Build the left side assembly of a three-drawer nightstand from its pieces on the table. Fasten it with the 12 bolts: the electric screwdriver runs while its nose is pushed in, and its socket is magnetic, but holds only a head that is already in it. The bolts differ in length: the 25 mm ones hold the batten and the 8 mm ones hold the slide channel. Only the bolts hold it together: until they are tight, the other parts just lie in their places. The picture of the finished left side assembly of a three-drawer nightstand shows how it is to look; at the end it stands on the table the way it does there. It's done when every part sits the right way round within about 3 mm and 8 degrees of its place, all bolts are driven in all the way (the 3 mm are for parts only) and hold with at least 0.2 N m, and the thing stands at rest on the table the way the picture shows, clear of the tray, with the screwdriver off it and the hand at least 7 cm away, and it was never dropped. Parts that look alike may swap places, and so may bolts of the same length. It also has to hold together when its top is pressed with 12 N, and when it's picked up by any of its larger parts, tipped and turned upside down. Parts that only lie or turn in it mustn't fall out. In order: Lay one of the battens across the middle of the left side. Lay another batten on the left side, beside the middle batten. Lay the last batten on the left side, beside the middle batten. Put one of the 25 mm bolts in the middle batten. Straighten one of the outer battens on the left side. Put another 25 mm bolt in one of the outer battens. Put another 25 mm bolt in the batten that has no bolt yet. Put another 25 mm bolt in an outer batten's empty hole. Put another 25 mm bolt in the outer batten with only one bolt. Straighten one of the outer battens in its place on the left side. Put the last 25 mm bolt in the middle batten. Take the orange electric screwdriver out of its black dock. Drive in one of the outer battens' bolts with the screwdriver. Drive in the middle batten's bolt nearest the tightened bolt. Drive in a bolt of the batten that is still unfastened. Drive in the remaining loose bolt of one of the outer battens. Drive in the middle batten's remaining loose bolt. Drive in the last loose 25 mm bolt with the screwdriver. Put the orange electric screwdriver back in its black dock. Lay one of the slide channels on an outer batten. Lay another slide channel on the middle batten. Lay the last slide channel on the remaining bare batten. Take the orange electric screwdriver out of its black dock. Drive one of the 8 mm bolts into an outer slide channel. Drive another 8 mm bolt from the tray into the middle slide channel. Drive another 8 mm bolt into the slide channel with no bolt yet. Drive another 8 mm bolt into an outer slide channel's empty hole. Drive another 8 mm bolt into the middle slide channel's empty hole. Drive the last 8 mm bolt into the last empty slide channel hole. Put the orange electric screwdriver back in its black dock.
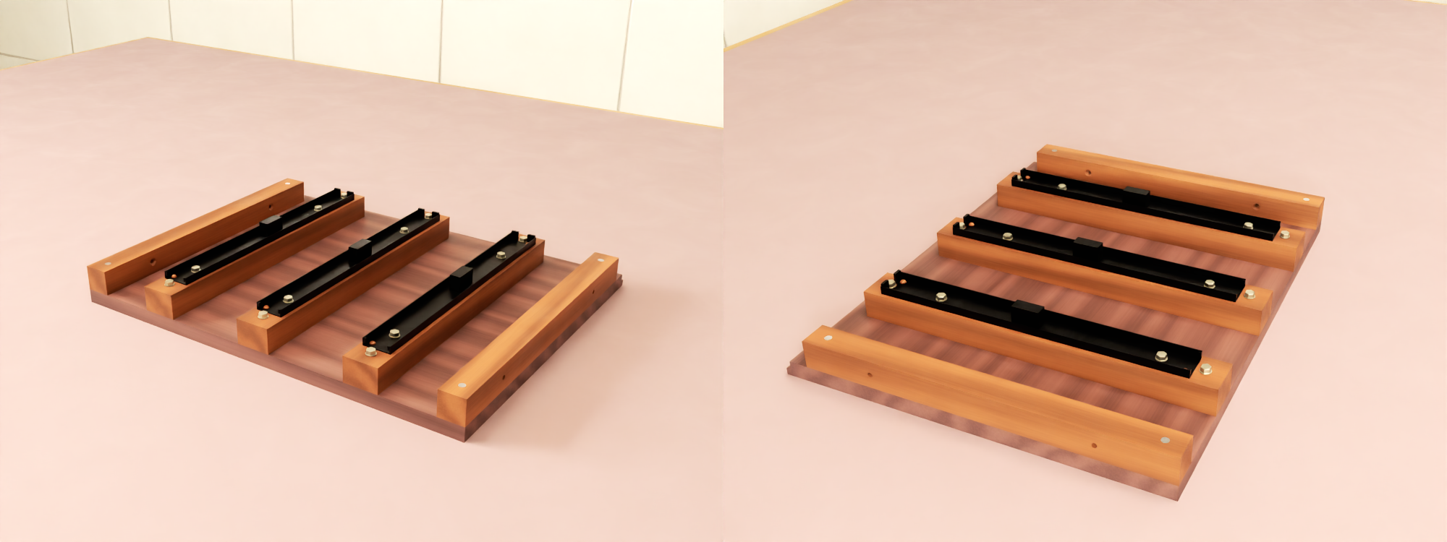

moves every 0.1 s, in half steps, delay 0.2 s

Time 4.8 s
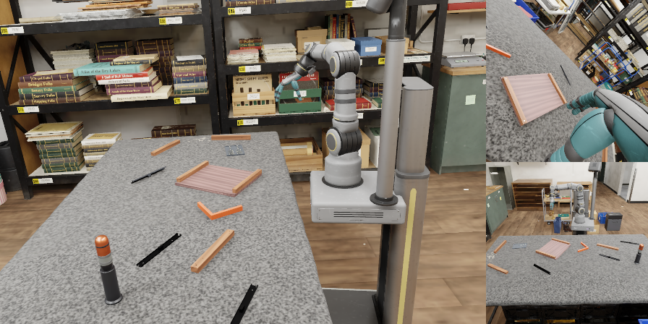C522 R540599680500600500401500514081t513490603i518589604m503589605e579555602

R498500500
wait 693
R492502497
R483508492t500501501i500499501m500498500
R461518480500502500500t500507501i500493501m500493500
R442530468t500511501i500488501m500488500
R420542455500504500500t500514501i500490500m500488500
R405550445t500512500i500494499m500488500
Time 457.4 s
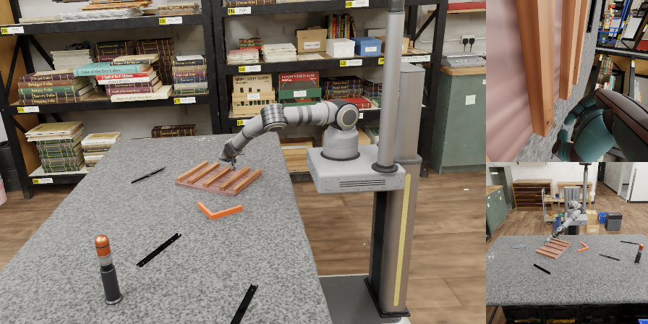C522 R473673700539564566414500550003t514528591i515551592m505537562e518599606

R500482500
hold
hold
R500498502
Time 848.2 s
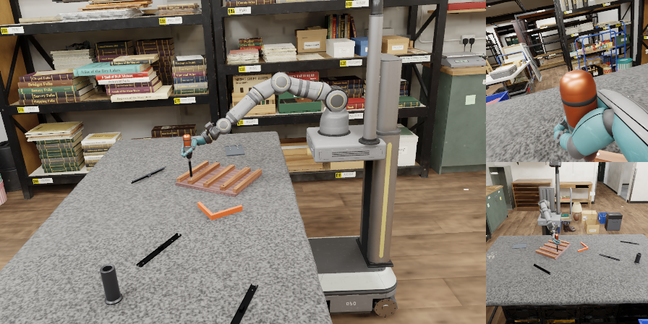C522 R425648659456554428414499551000t513531601i517538604m503535601e532588705

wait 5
R502500502
R502506502
R500510502
R500514502
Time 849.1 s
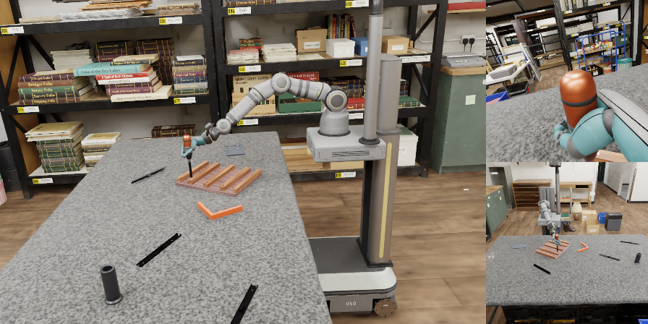C522 R425649659456554428414499551000t513531601i517538604m503535601e532588705

R500518502500500500500
hold
R502510500
hold
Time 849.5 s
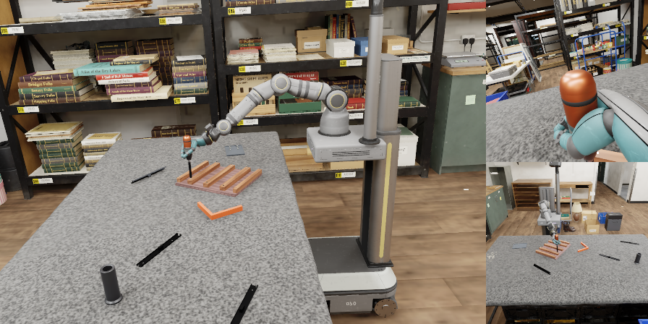C522 R425650659456554429414498552000t514531601i517538604m503535601e532589705

hold
R500508500
hold
R500510500
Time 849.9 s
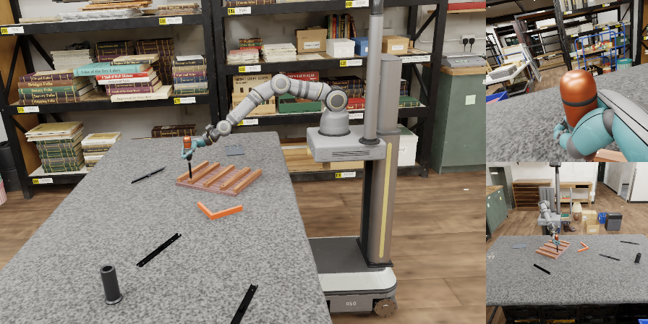C522 R425650659456554429414498552000t514531601i517538604m503535601e532589705

hold
hold
R502510500
hold
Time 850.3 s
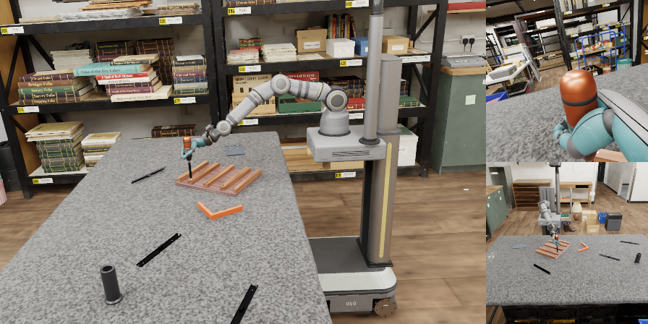C522 R425650660456554429414498552000t514531601i517538604m503535601e532590705

R502510500
hold
R502510498
R502512498
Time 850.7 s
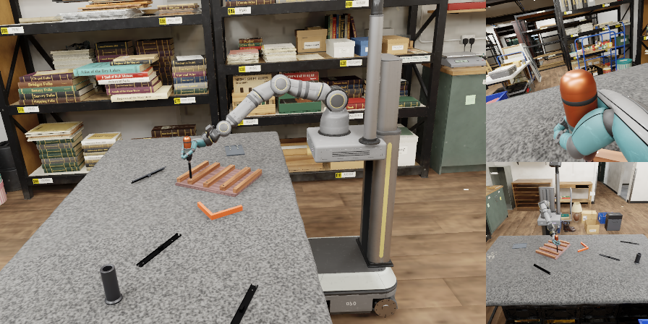C522 R425651660456554429414498552000t514531601i517538604m503535601e532590705

hold
R502510500
hold
R502510500
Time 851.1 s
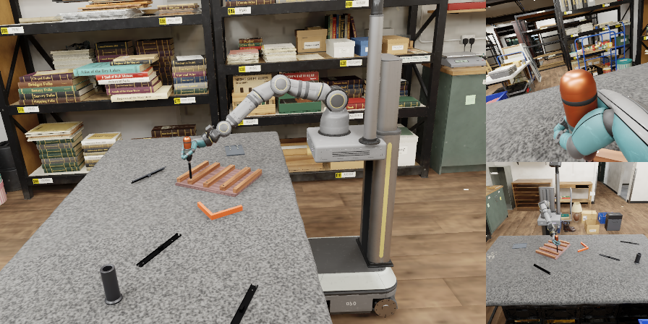C522 R425651659456554429414498552000t514531601i517538604m503535601e532590705

hold
R502512500
hold
hold
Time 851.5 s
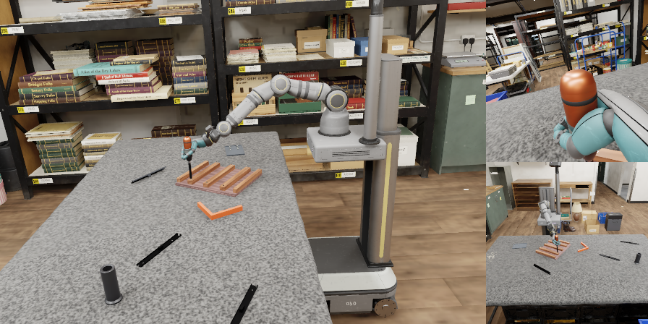C522 R425651660456554429414498552000t514531601i517538604m503535601e532590705

hold
hold
R502512498
hold
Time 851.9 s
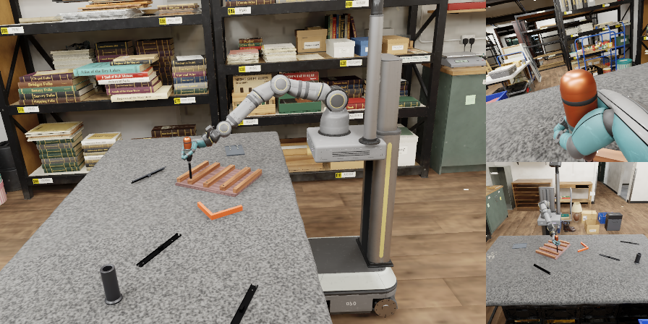C522 R425651660456554429414498552000t514531601i517538604m503535601e532590705

hold
hold
hold
R500512500
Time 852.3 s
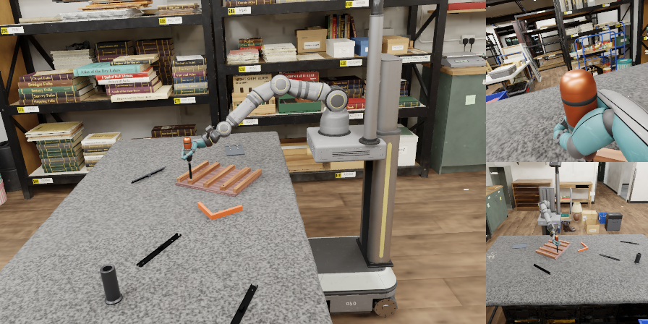C522 R425651659456554429414498552000t514531601i517538604m503535601e532590705

hold
Rt502515494
hold
hold
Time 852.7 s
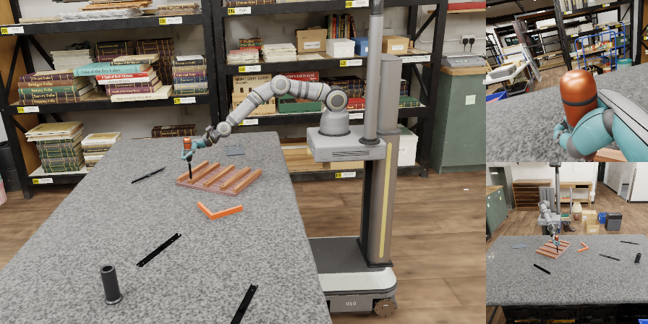C522 R425652659456554429414498552000t514531601i517538604m503535601e532591705

hold
R502512500
hold
hold
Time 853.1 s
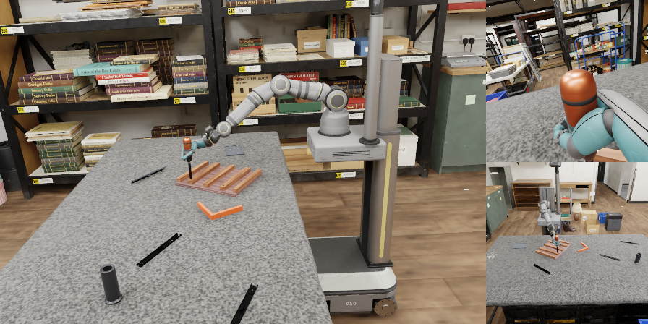C522 R425652659456554429414498552000t514531601i517538604m503535601e532591705

Rt502514495
hold
hold
hold
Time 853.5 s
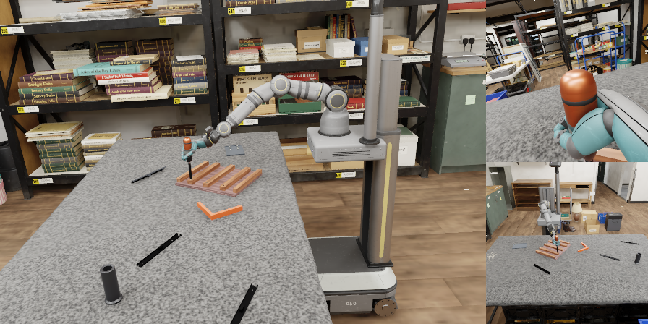C522 R425652660456554429414498552000t514531601i517538604m503535601e531591705

hold
hold
hold
hold
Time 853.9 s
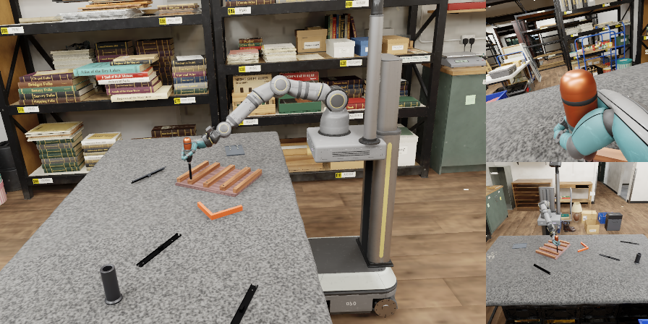C522 R425652660456554429414498552000t514531601i517538604m503535601e531591705

hold
hold
hold
hold
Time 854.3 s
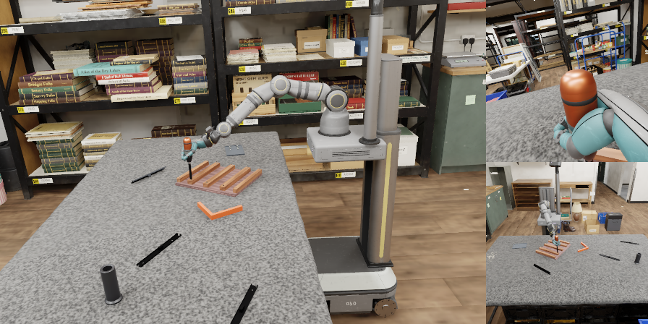C522 R425652660456554429414498552000t514531601i517538604m503535601e531591705

Re497512512
hold
R502510500
hold
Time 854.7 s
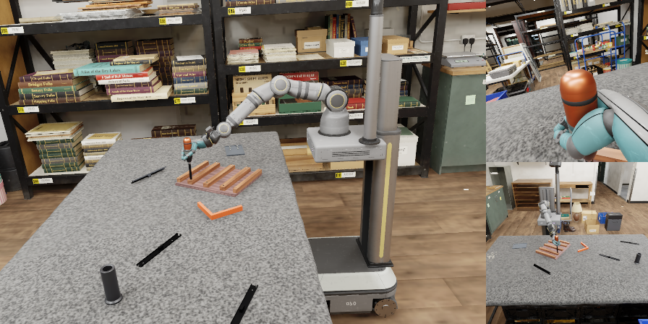C522 R425652660456554429414498552000t514531601i517538604m503535601e531591705

R502510500
hold
R502512500
hold
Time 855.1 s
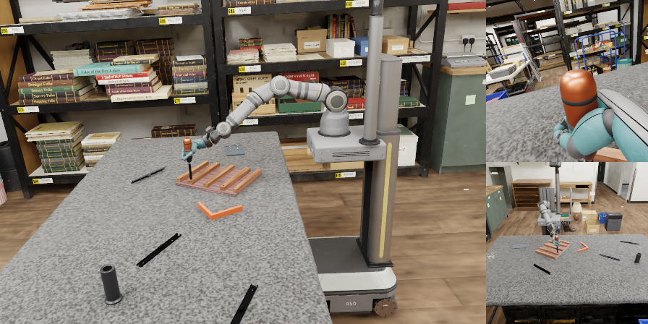C522 R425652659456554429414498552000t514531601i517538604m503535601e531592706

hold
Rt501515495
hold
hold
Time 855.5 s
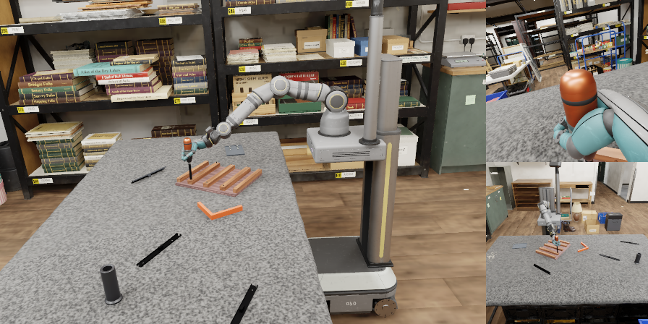C522 R425652660456554429414498551000t514531601i517538604m503535601e531592707

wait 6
R500508500
R500506500
R500500500
R502494500
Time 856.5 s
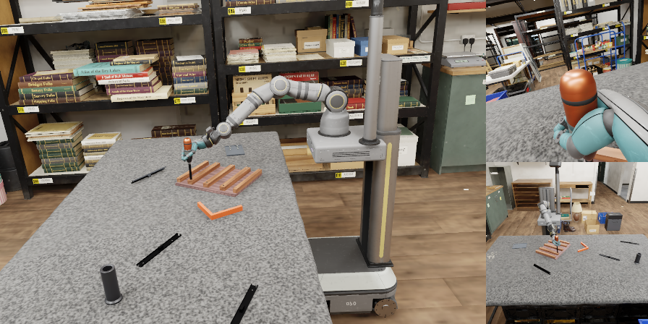C522 R425652659456554429414498552000t514531602i517538604m503535601e531592706

R502486500
R502474500
R505462507
R512450519
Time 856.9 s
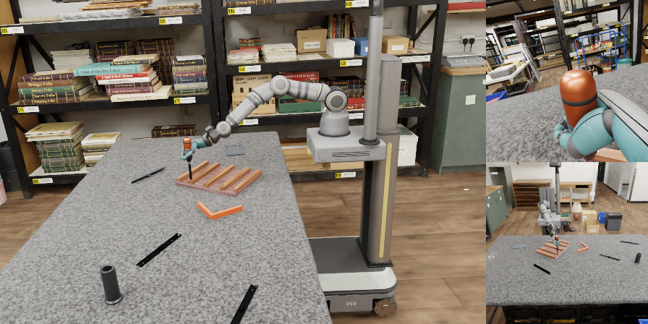C522 R425651659456554429414498552000t513531602i517538604m503535601e532591706

R520456536
R530468549500500500500
R536480564
R540488570498500500500
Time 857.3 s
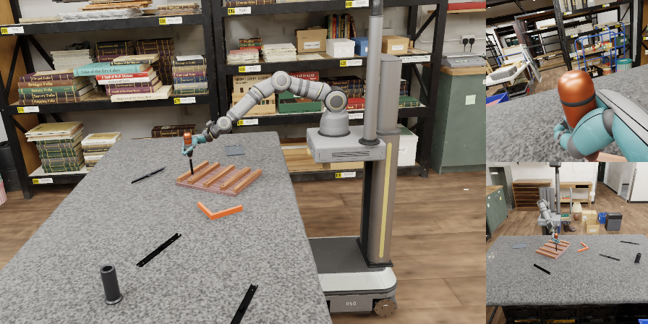C522 R426646661456554428414498552000t513531601i517538604m503535601e533586708

R541494576
R543496578
R541498580498498502500
R541498580
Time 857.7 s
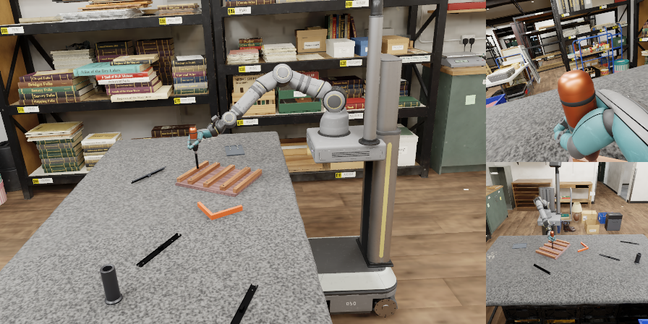C522 R432643671455553428415498552000t513531601i517538604m503535601e537581719

R541500580t503515494
R541500578
R541500578498500500500
R541500580t503514495
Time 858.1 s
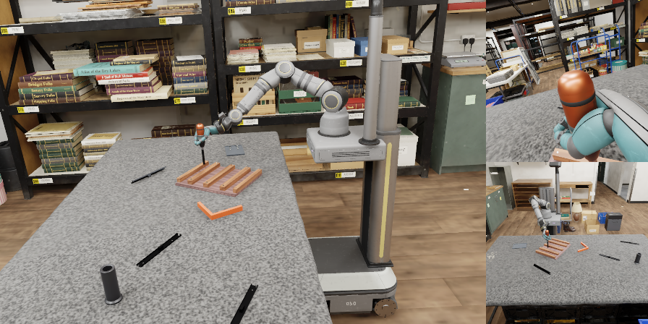C522 R438644684455552428414498552000t513532601i517538604m503535601e542579731

R539500576498500500500
R536498568
R528498553
R523498540
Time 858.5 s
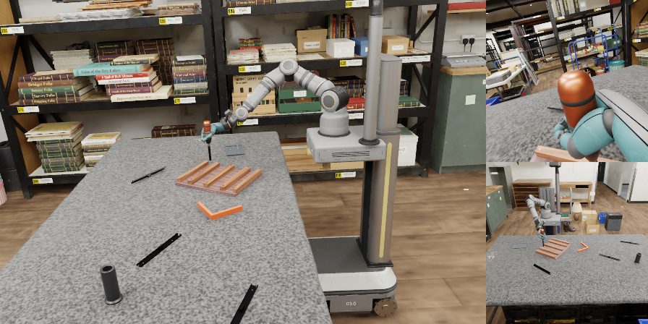C522 R444644696454552427415498552000t513532601i517538604m503536601e548579742

R515498522
hold
hold
hold
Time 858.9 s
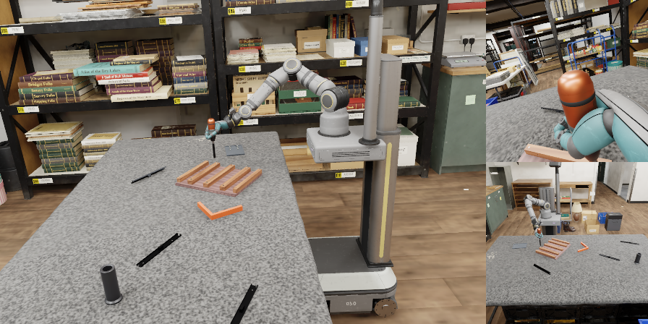C522 R448644703454551427415498552000t513532601i517538604m503536601e553580749

R500498502500500500500
hold
Ri498481489
hold
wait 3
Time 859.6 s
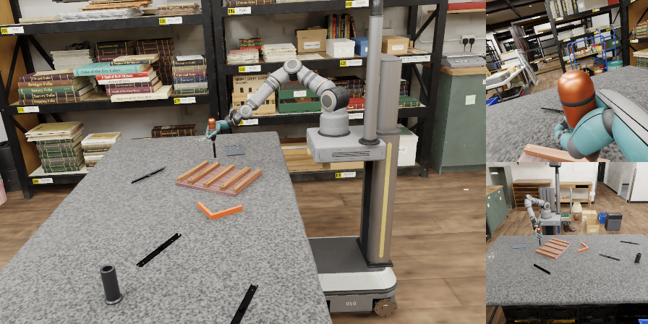C522 R449644704454551427414498552000t513532601i517538604m503536601e554580749

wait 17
Rt504514495
hold
hold
Rt503514495
R502500500
R502502500
R504506500
R506508499
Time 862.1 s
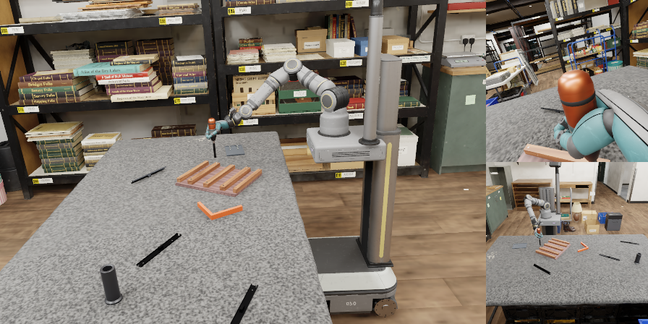C522 R449644704454551427414498552000t514532601i517538604m503536601e554580749

R508510499
R508510499
R506512499
R504512500
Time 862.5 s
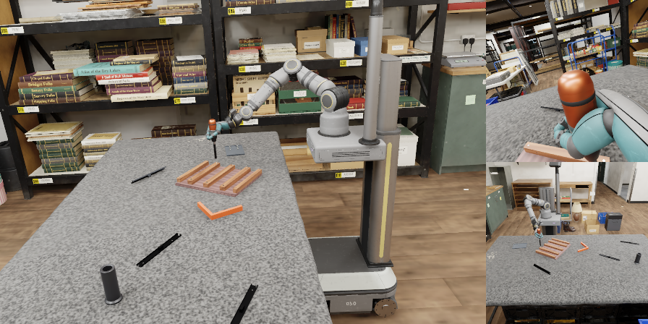C522 R449645703454551427414498552000t514532601i517538604m503536601e553581750

R504512500
R502510500
R502508500
hold
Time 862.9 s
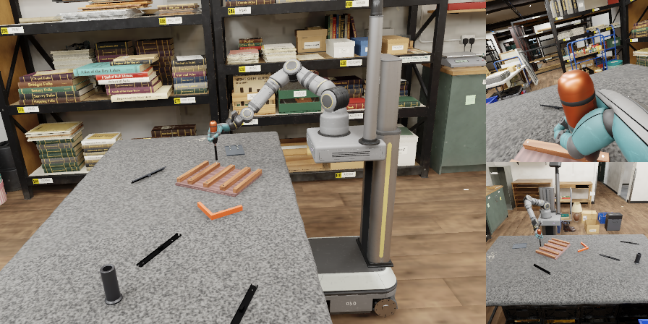C522 R450647703454551427415498552000t514532601i517538604m503536601e553582750

Ri498480488
hold
hold
hold
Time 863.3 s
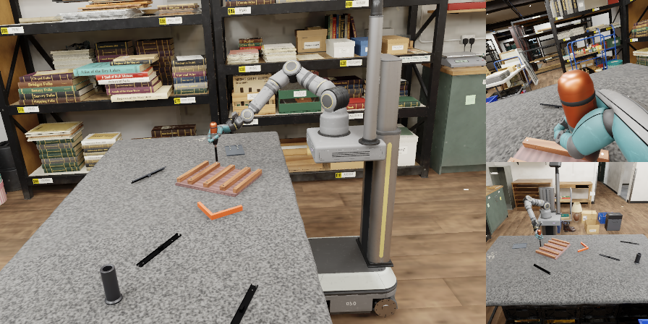C522 R450649703454551427414498552000t514532601i517538604m503536601e553582750

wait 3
R500500502
R500504502
R500508502
R500510502
R500512500
R498510500
hold
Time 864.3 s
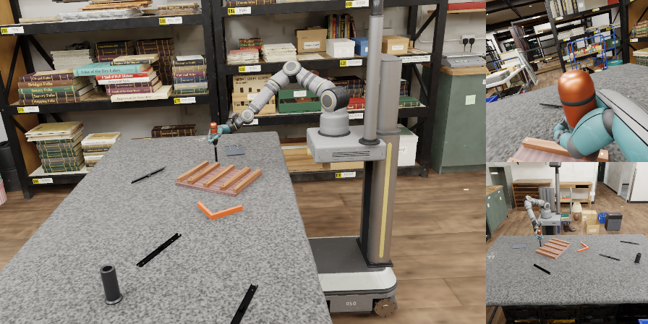C522 R450649703454551427415497552000t514531601i517538604m503535601e553583750

hold
Rt502514495
hold
R502508500
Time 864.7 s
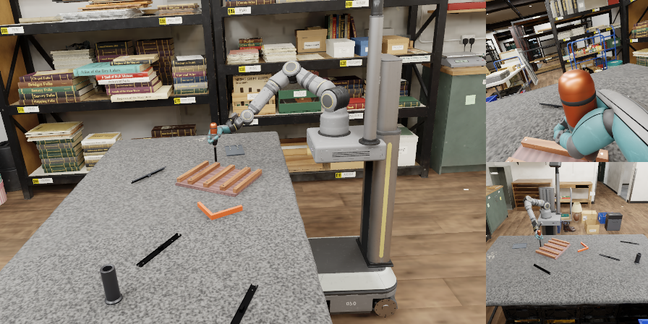C522 R450649703454551427415497552000t514531601i517538604m503535601e552583750

hold
hold
R500508500
hold
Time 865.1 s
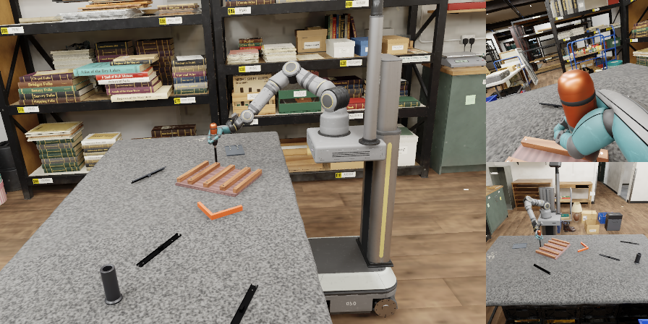C522 R450650703454551427414497552000t514532601i517538604m503535601e552584750

hold
hold
hold
R502508500
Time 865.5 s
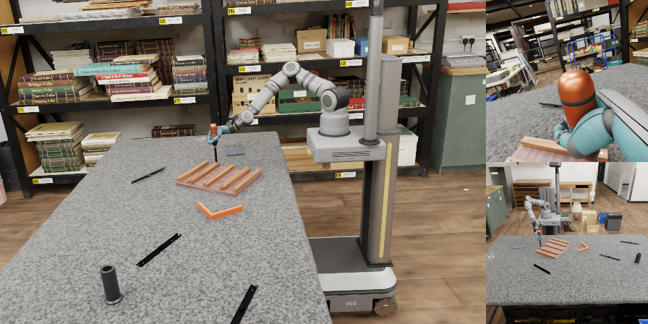C522 R450650703454551427415497552000t514531601i517538604m503535601e552584750

hold
hold
R500508502
hold
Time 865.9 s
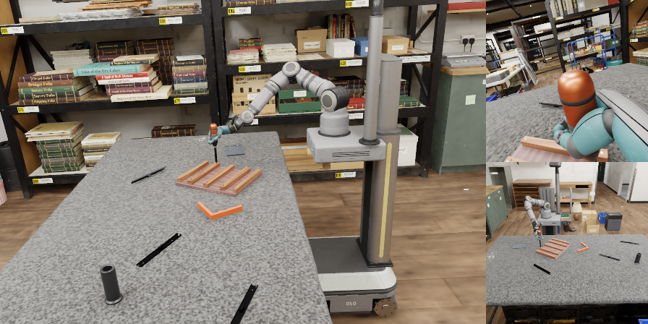C522 R450650703454551427415497552000t514532601i517538604m503535601e552584750

R500508500
hold
hold
R502508500
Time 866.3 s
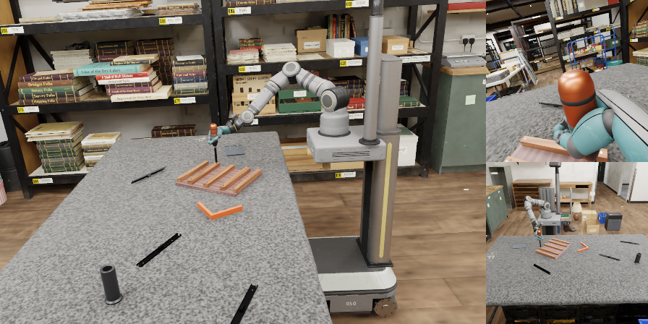C522 R450650704454551427415497552000t514531601i517538604m503535601e552584750

hold
hold
R500508500
hold
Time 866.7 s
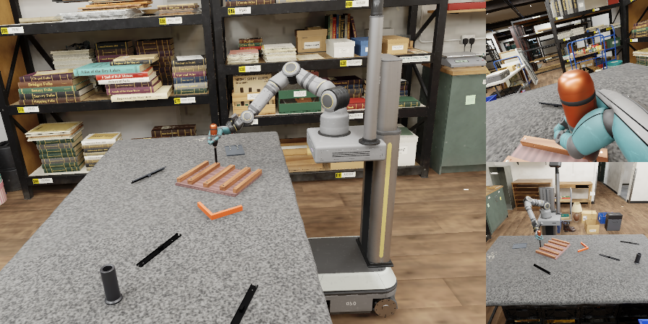C522 R450651704454551427415497552000t514531601i517538604m503535601e552584750

R500508500
hold
R502510500
hold
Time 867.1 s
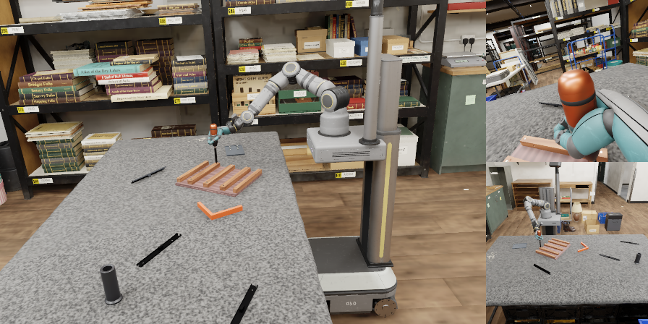C522 R450651704454551427415497552000t514531601i517538604m503535601e552584750

hold
hold
hold
hold
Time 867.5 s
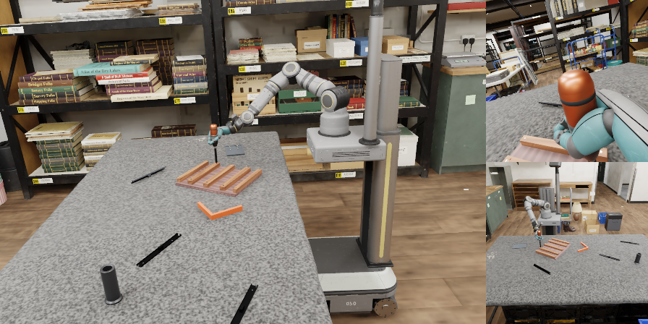C522 R450651704454551427415497552000t514531601i517538604m503535601e552584750

hold
R500508500
hold
hold
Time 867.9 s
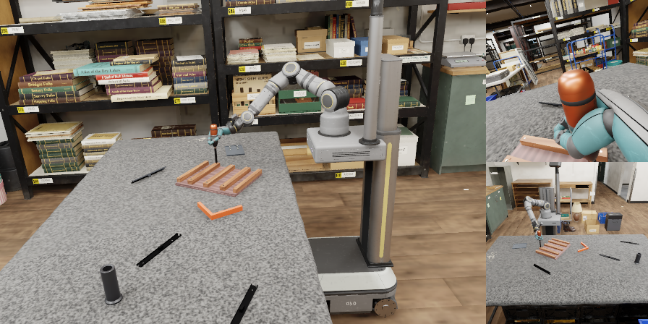C522 R450651704454552427415497552000t514531601i517538604m503535601e552584750

hold
hold
R502510498
hold
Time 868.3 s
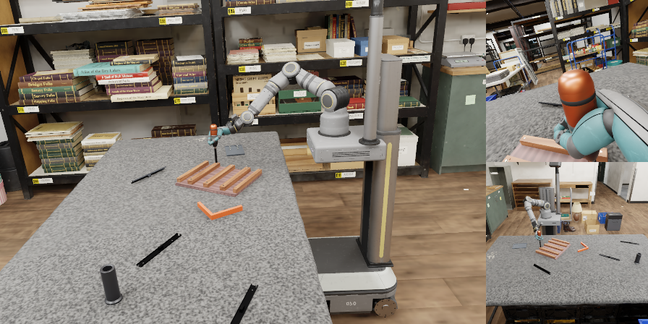C522 R450651704454552427415497552000t514531601i517538604m503535601e552585750

hold
R500508500
hold
hold
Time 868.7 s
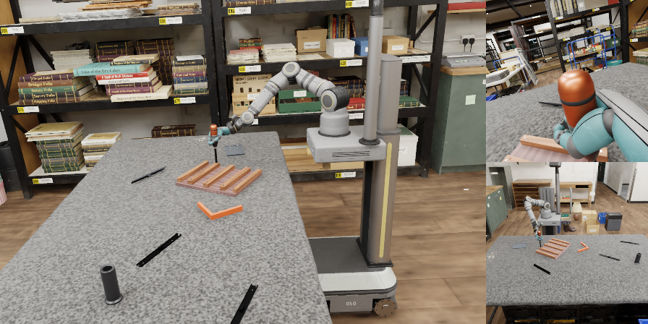C522 R450651704454552427415497552000t514531601i517538604m503535601e552585750

hold
hold
hold
hold
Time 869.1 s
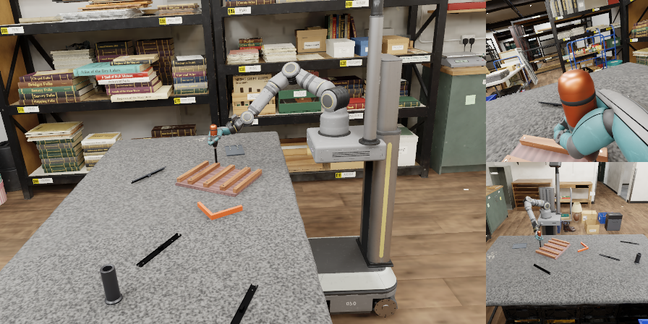C522 R450652704454552427415497552000t514531601i517538604m503535601e552585750

hold
Re502518514
hold
R502508500
